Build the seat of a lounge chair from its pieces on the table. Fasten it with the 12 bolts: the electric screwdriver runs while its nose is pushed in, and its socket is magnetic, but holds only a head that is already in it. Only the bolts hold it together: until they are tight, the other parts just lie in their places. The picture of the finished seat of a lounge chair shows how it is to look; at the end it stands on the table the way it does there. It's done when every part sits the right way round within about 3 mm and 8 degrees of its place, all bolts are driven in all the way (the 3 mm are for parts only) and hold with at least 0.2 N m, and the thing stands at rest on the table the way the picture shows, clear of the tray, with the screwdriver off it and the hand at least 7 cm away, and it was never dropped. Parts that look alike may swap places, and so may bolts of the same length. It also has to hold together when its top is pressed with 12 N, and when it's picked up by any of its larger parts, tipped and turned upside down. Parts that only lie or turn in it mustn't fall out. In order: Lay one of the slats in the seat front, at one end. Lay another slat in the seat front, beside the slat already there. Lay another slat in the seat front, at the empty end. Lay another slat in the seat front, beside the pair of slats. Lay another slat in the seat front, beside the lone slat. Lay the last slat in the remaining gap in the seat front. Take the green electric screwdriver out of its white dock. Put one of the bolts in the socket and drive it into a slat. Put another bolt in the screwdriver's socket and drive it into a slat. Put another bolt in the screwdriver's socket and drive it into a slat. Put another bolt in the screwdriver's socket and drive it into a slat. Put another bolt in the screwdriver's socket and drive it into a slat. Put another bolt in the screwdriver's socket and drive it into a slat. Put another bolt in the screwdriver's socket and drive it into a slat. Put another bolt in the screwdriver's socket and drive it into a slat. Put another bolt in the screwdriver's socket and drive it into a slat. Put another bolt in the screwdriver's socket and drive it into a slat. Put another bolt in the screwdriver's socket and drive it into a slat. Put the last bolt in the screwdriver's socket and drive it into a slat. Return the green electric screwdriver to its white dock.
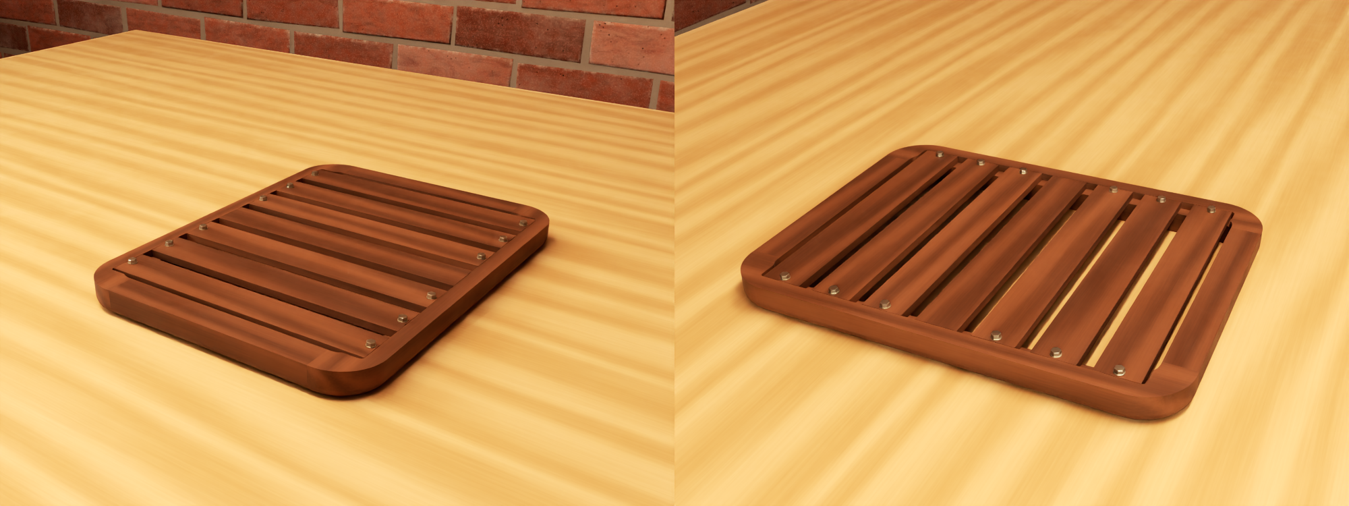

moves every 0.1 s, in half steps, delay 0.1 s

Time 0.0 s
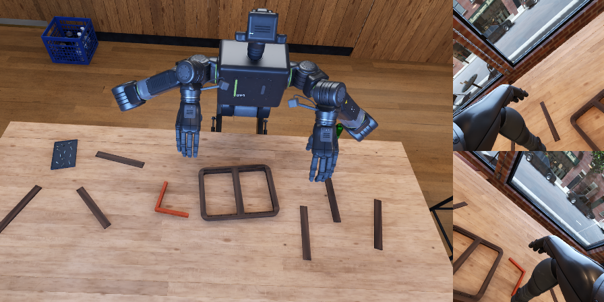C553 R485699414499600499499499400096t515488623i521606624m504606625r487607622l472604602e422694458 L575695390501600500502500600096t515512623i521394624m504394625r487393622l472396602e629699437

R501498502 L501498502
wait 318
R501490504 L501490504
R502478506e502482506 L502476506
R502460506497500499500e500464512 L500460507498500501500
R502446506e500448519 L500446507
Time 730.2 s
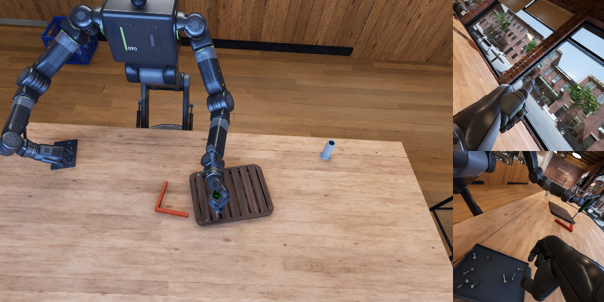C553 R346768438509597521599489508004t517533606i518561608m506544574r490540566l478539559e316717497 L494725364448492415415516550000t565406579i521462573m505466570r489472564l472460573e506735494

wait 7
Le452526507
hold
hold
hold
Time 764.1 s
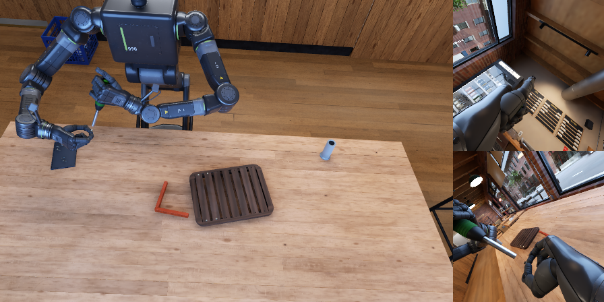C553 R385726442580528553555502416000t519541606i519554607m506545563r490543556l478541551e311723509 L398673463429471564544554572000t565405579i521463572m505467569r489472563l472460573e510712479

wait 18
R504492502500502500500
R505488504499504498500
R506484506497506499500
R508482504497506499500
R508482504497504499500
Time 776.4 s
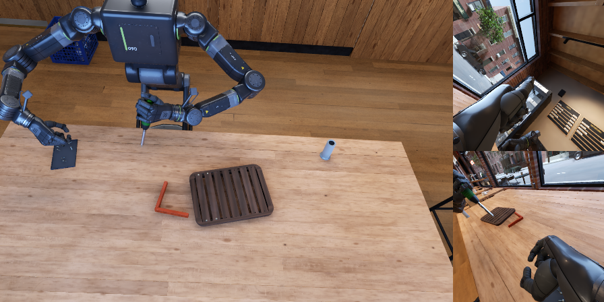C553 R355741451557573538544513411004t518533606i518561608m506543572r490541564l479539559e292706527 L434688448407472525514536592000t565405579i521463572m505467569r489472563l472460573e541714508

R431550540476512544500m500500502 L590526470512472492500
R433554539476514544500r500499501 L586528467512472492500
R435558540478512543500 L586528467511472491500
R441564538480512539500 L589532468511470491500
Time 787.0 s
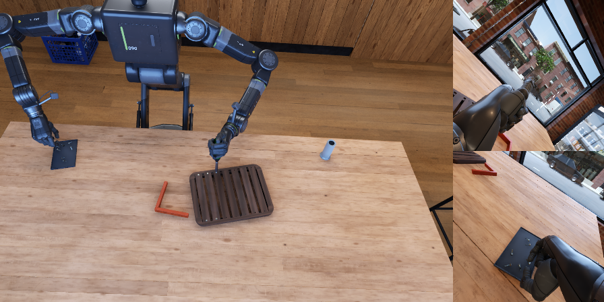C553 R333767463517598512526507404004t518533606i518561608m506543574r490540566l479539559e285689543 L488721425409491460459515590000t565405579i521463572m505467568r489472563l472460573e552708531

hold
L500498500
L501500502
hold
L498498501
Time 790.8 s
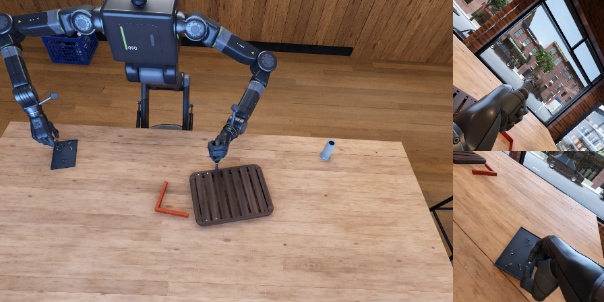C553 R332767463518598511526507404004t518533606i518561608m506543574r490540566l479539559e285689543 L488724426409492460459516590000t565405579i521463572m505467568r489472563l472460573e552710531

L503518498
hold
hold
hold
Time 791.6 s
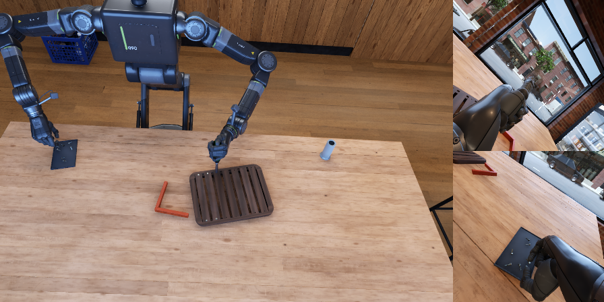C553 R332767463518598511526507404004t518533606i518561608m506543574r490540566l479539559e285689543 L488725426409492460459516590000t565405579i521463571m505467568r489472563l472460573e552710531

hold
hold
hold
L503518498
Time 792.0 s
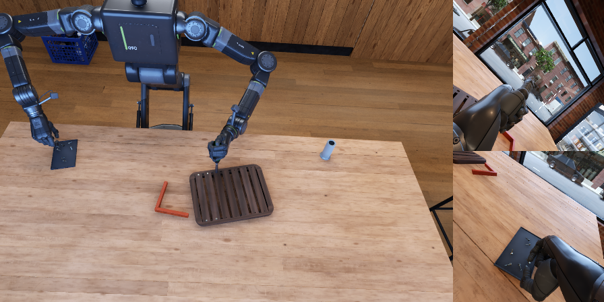C553 R332767463518598511526507404004t518533606i518561608m506543574r490540566l479539559e285689543 L488725425409492460459516590000t565405579i521463571m505467568r489472563l472460573e551711531

hold
hold
L503518501
hold
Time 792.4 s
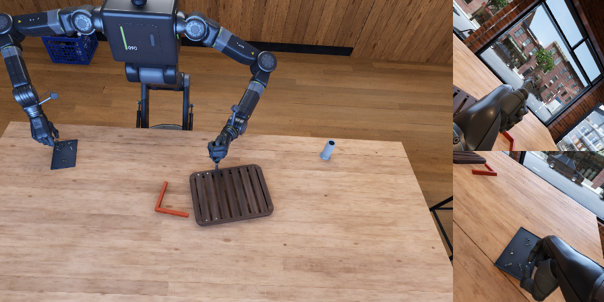C553 R332767463518598511526507404004t518533606i518561608m506543574r490540566l479539559e285689543 L488725425409492460459516590000t565405579i521463571m505467568r489472563l472460573e551711531

hold
L503518498
hold
hold
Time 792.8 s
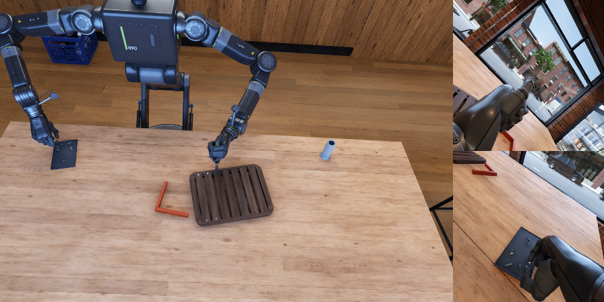C553 R332767463518598511526507404004t518533606i518561608m506543574r490540566l479539559e285689543 L488725426409492460460516590000t565405579i521463571m505467568r489472563l472460573e551711531

hold
hold
hold
hold
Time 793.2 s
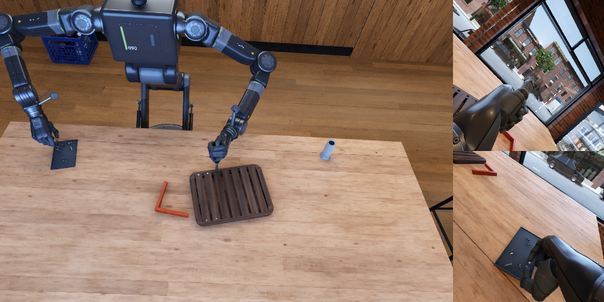C553 R332767463518598511526507404004t518533606i518561608m506543574r490540566l479539559e285689543 L488725425409492460459516590000t565405579i521463572m505467569r489472563l472460573e551711531

L502518499l500501497
hold
hold
hold
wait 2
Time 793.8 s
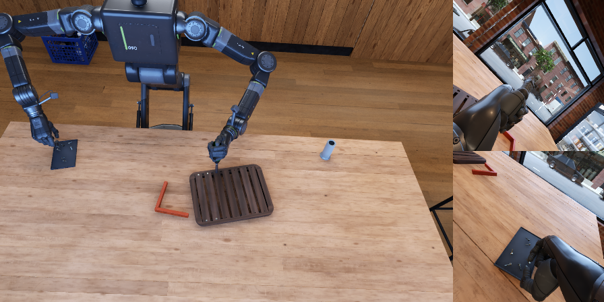C553 R332767463518598511526507404004t518533606i518561608m506543574r490540566l479539559e285689543 L488725425409492460460516590000t565406579i521463572m505467569r489472563l472461573e551711531

hold
hold
hold
Le485538517
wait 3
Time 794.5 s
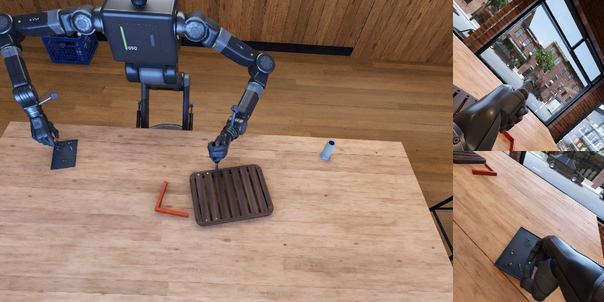C553 R332767463518598511526507404004t518533606i518561608m506543574r490540566l479539559e285689543 L488725426408492460460516590000t565406579i521463572m505467569r489472563l472461573e550715533

hold
hold
hold
hold
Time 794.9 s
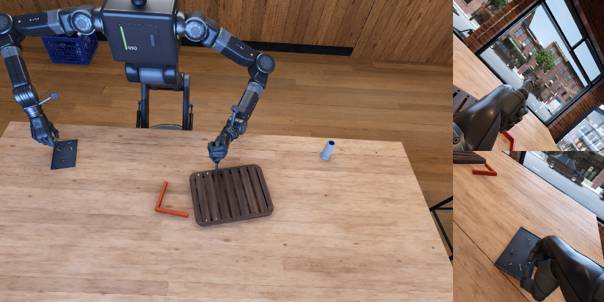C553 R332767463518598511526507404004t518533606i518561608m506543574r490540566l479539559e285689543 L488725425409492460460516590000t565406579i521463572m505467569r489472563l472461573e550715533

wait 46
L503514501
L503508501
L510504505498500508500
L522500512494500516500
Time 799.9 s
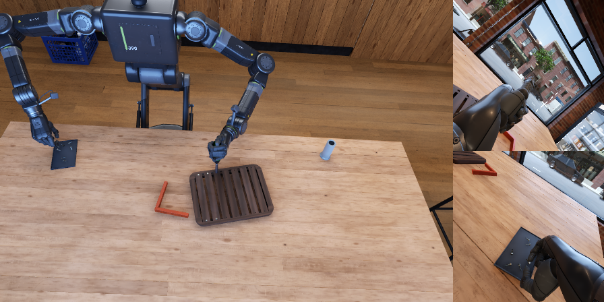C553 R332767463517598511526507404004t518533606i518561608m506543574r490540566l479539559e285689543 L488725426409491460460516590000t565406579i521463571m505467568r489472563l472461573e550714533

L535498520489500524500
R500500500500502500500 L546498527485500529500
R502504499498504501500 L550500529482500531500
R503508501497506499500 L550504529481500534500
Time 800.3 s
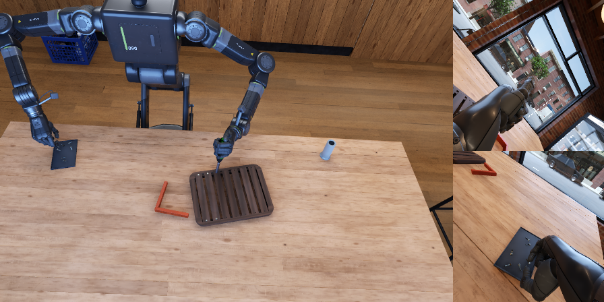C553 R332768463517598511525506403004t518533606i518561608m506543574r490540566l479539559e285689543 L496722431412473462457518588000t565405579i521463571m505467568r489472563l472461573e550715536

R506512501497510499500 L552508528481502534500
R504516502496514501500 L552510528481502534500
R503518501494516499500 L536510519487500523500
R502518499494516499500 L518506510
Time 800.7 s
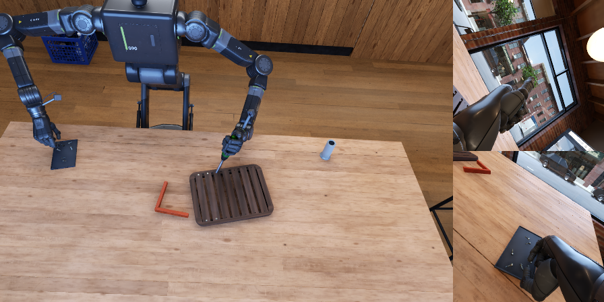C553 R333770463518598507518504402004t518533606i518561608m506543574r490540566l479539559e285689543 L505722436418453467454519587000t565405579i521463571m505467568r489472563l472461573e548718537

R503518498494514499500 L504500502
R504518499494514499500 L499494498
R504514499494512499500 L499482498
R503512501494510499500 L499470498
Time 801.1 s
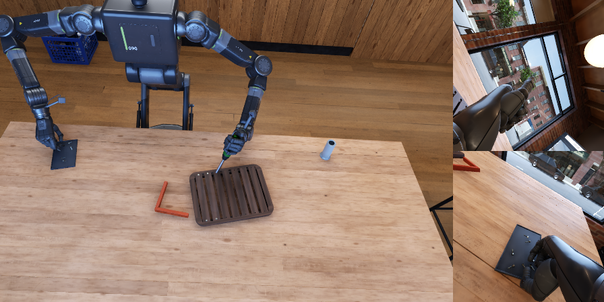C553 R334774463520598501507500400004t518533606i518561608m506543574r490540566l479539559e286691544 L507721437420451467453519586000t565405579i521463571m505467568r489472562l472461573e548719537

R503512501497506499500 L500460500
R502518503 L499456498
R501518502 L499460498
R500516500 L498470501
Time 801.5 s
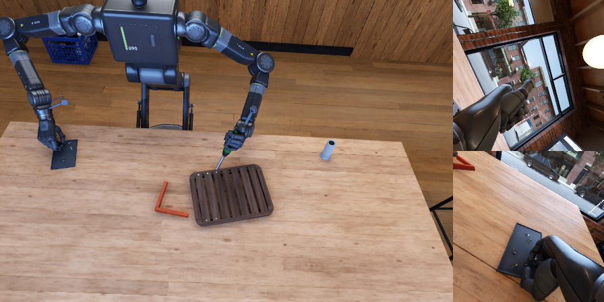C553 R335777463520598499505498400004t518533606i518561608m506543574r490540566l479539559e286694545 L506713436420450467453519586000t565405579i521463571m505467568r489472562l472461573e550715538

R499510498 L498480501
R498510501t499500501
hold
Ri500498500
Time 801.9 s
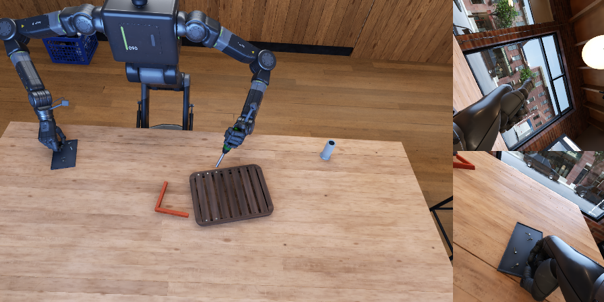C553 R335777463520598499505498400003t518534605i518561608m506543574r490540566l479539559e286694545 L506711437420450467453519586000t565405579i521463571m505467568r489472562l472461573e551714538

Rt499500501i500498499
Rt500502500i501496498m500500498r500500499l500500499
Rt500505499i501495497m500500497r500500497l500500497
Rt500505499i501495498m500500497
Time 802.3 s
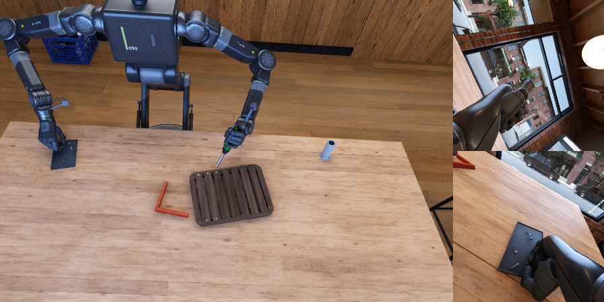C553 R335777463520598499505498400000t518535604i519558607m506543573r491540565l479539559e286694545 L506711437420450467453519586000t565405579i521463571m505467568r489472562l472461573e551714538

Rt500504499m500500497r500500497l501500497
Ri500498500m500500497r500500497l501501498
R497506499t499502500i500498500m500500497l501501498
R497508499t499502501i500498500m500500497r499500497l500500498
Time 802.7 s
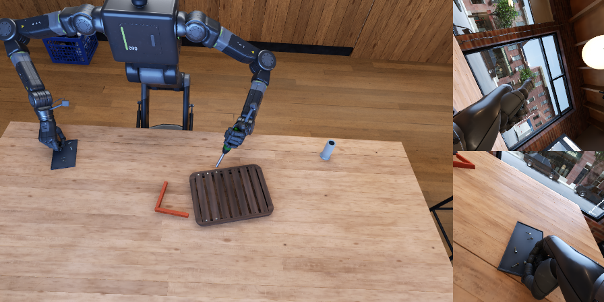C553 R335778463520598499505498400000t519540603i519554606m507543568r491540561l480540555e286695545 L506711437420450467453519586000t565405579i521463571m505467568r489472562l472461573e551714538

Rt499503500i500497499m500500497l500500498
Rm500500497r500501497l500500498
R497504502t500504499i501497499m500500497l500501498
R497498502m500501498
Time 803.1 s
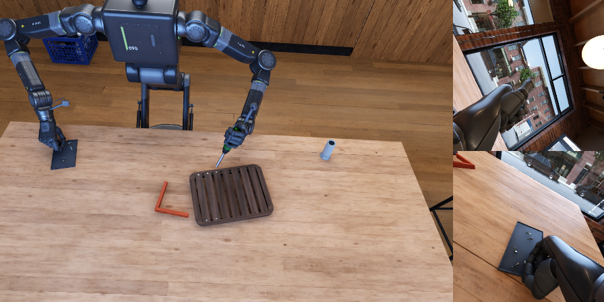C553 R335778464520598499505498400000t519540604i519554606m507543564r490541558l479540552e286694545 L507711437420450467453519586000t565405579i521463571m505467568r489472562l472461573e551714538

R496492501i501496499r499501499
R497486499m500501499l500501499
R499478498t499504498m500501499r500501499
R499476498t500505498i500495498r500501499
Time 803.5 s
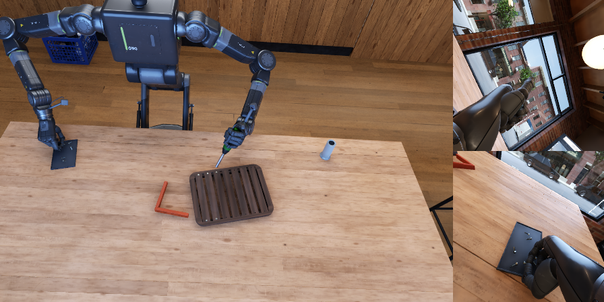C553 R335776464520598499505498400000t518540605i520553607m507545563r490542557l478542551e286692545 L506711437420450467453519586000t565405579i521463571m505467568r489472562l472461573e551714538

R499482498r500502499
R500492500
hold
hold
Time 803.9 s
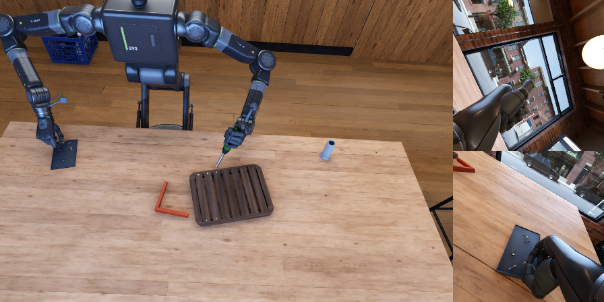C553 R334773464520598499505498400000t518540605i519553607m507545563r490543556l478542551e285690545 L506711437420450467453519586000t565405579i521463571m505467568r489472562l472461573e551714538

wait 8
Rt501506497
hold
hold
hold
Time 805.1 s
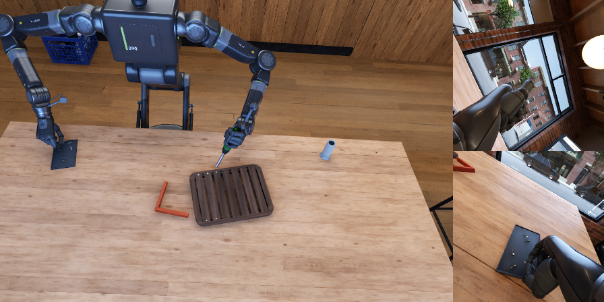C553 R334773464520598499505498400000t518540606i519553607m507545563r490543556l478542551e285690545 L506711437420450467453519586000t565405579i521463571m505467568r489472562l472461573e551714538

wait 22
Ri501496497
hold
hold
hold
hold
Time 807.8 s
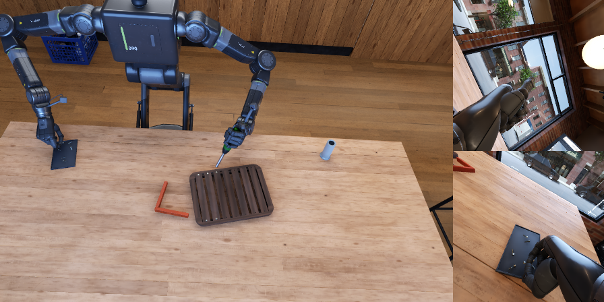C553 R334773464520598499505498400000t518541605i519553607m507545563r490543556l478542551e285690545 L506711437420450467453519586000t565405579i521463571m505467568r489472562l472461573e551714538

hold
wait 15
Ri501496498
hold
hold
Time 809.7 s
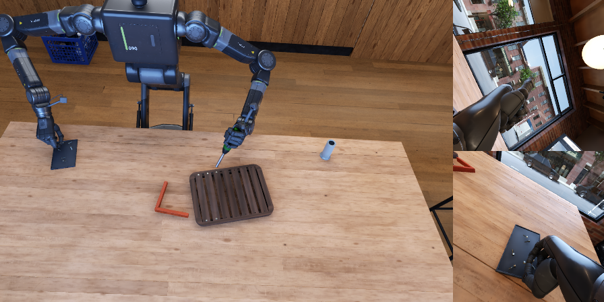C553 R334773464520598499505498400000t518541606i520553607m507545563r490543556l478542551e285690545 L506711437420450467453519586000t565405579i521463571m505467568r489472562l472461573e551714538

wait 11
Rt501506496
hold
hold
hold
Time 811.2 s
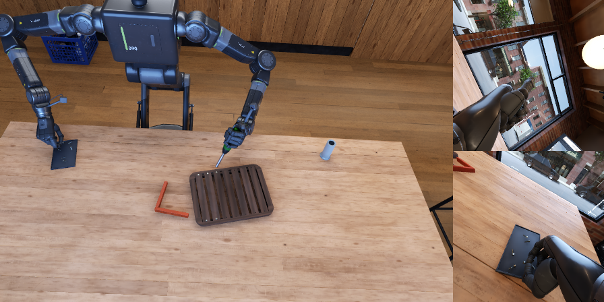C553 R334773464520598499505498400000t518541606i520553607m507545563r490543556l478542551e285690545 L506711437420450467453519586000t565405579i521463571m505467568r489472562l472461573e551714538

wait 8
Rt502506496
hold
hold
Ri500496498
Rt501506496
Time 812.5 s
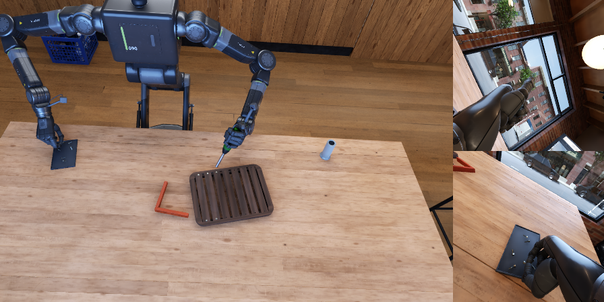C553 R334773464520598499505498400000t519541606i520553607m507545563r490543556l478542551e285690545 L506711437420450467453519586000t565405579i521463571m505467568r489472562l472461573e551714538

hold
hold
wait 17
Rt500506496
hold
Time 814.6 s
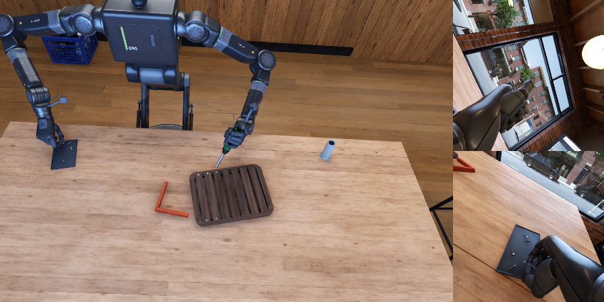C553 R334773464520598499505498400000t519541606i519553607m507545563r490543556l478542551e285690545 L506711437420450467453519586000t565405579i521463571m505467568r489472562l472461573e551714538

R500496500 L498496501500502500500
R501480497 L486486504497506499500
R502458496 L470472505496510498500
R507446493502498496500 L444462510493518497500
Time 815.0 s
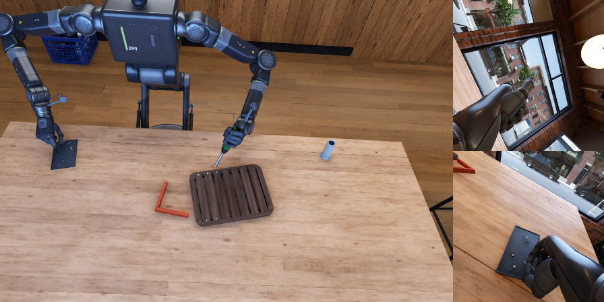C553 R335770463520598499505498400000t519541606i519553607m507545563r490543556l478542551e285688545 L504709437419450471456520587000t565405579i521463571m505467568r489472562l472461573e551713538

R515446490504496492500 L423460514491526497500
R518452488507494488500 L409464519488530496500
R518456488507494486500 L407468518490532495500
R520464487509494485500 L404470518490532495500
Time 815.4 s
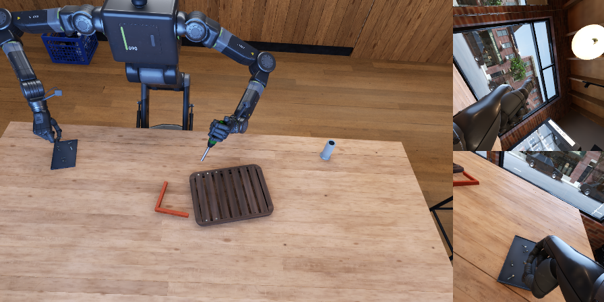C553 R338760461527596504508502400000t519541606i519553607m507545563r490543556l478542551e285684544 L487702442414450490474527593000t565405579i521463571m505467568r489472562l472461573e550715534

R521472489509494485500 L403470516488532496500
R525480486509492485500 L404470515487532494500
R523482487508492483500 L404470515487532494500
R525482486508492483500 L404468518488532493500
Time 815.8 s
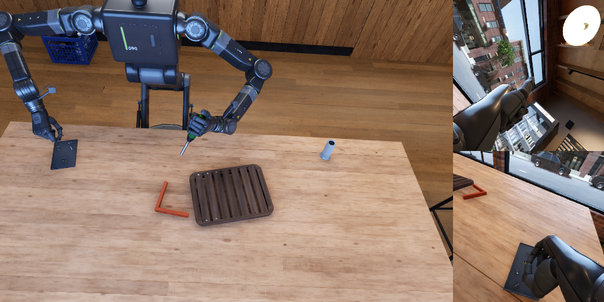C553 R343755459536593511513506401000t519541606i519553607m507545563r490543556l478542551e285689542 L469697446413452513495535593000t565405579i521463571m505467568r489472562l472461573e546719525

R525480486508492483500 L402468521490532495500
R526480485510492482500 L403466523488532496500
R528482484511492481500 L404468522488532496500
R528484484511490481500 L406466521487530494500
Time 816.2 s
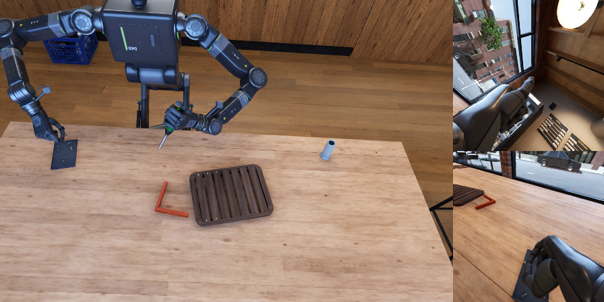C553 R347752457545587518519510402000t519541606i519553607m507545563r490543556l478542551e286694540 L452692451417455533513542590000t565405579i521463571m505467568r489472562l472461573e541721517

R530484483510490479500 L407466518487530494500
R532482484512490478500 L406464516487532494500
R535482484513490477500 L403464516487532494500
R538480482513490477500 L403464516488530496500
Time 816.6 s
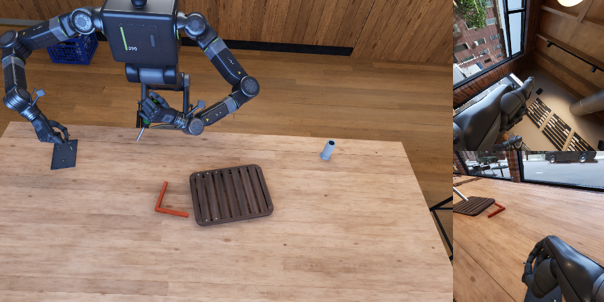C553 R353748454556578528527514405000t519541606i519553607m507545563r490543556l478542551e289702535 L434686456425461554533548581000t565405579i521463571m505467568r489472562l472461573e532722503

R540480481512488475500e523536459 L406464516488530496500
R541478483512488475500 L405462519487532494500
R541476483512488475500 L409462521487530494500
R544474483514488474500 L421468521490526495500
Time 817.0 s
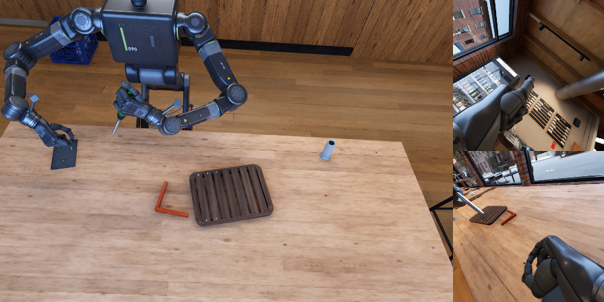C553 R361743450566563540539517409000t519541606i519553607m507545563r490543556l478542551e295712524 L413679460440469573553554566000t565405579i521463571m505467568r489472562l472461573e514718484

R543474481514488474500 L437476520492520496500
R546474482514488474500 L463486512494512499500
R547476481514488474500
R549476484514488474500
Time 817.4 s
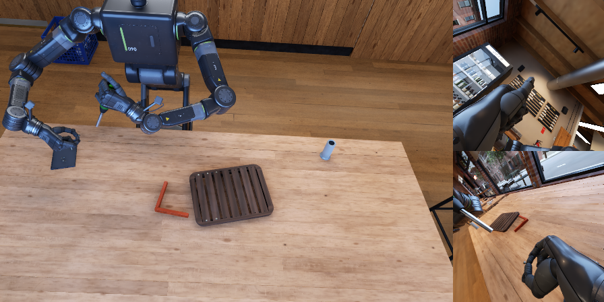C553 R368739446572548550548518414000t519541606i519553607m507545563r490543556l478542551e301716517 L405676463447472580560555559000t565405579i521463571m505467568r489472562l472461573e506715479

R552474488514488474500
R561466494513490477500 L502496503497498499500
R568456501511490481500
R561458505506494487500
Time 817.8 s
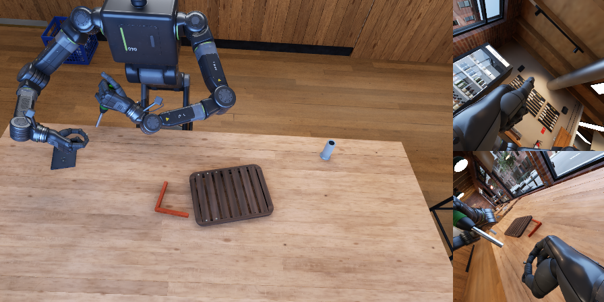C553 R381731444574529560558517420000t519541606i519553607m507545563r490543556l478542551e311722507 L405676463446473580559555559000t565405579i521463571m505467568r489472562l472461573e506715478

R544468509t500506495
R526478507
R513486506i500497499
R509492503
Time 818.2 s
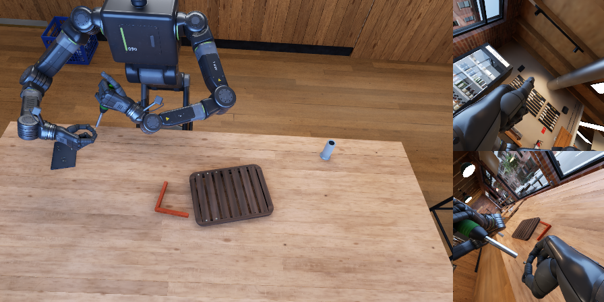C553 R387727445574526561560516421000t518541605i519553607m507545563r490543556l478542551e312723506 L405676463446473580559555559000t565405579i521463571m505467568r489472562l472461573e506715478

R507494503
R507494503
hold
hold
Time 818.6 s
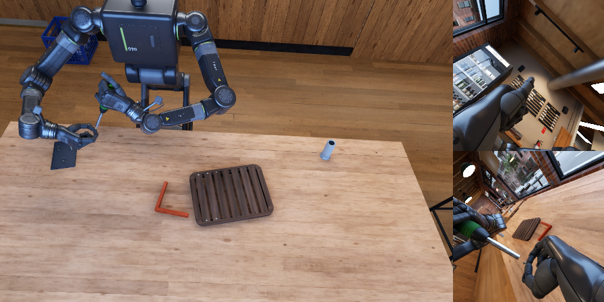C553 R388726445574526561559516421000t518541605i519553607m507545563r490543556l478542551e312723506 L405676463446473580559555559000t565405579i521463571m505467568r489472562l472461573e506715478

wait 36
R503496501500502500500
R503492498496510498500 L502496503501496502500
R503490498491520497500 L501496502503492501500
R504490499488524496500 L500498500504490502500
R505490504488524496500 L498496501504490502500
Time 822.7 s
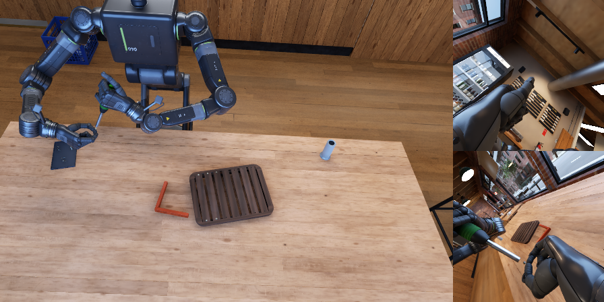C553 R388725444580527554553512416000t518541605i519553607m507545563r490543556l478542551e310724510 L405676462444471577557554562000t565405579i521463571m505467568r489472562l472461573e507717480

hold
hold
hold
R503498501 L503498501
